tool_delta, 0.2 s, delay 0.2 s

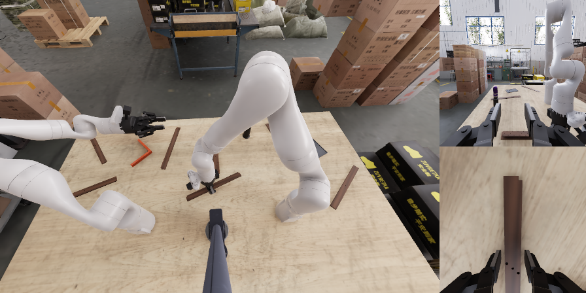R -56 778 287, 0 100 0, -44 0 90, 38. L -260 515 471, 100 0 8, 8 0 -100, 38. Camera 814, 0 83 56, 100 0 0

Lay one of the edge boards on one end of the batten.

R500500511500500500499
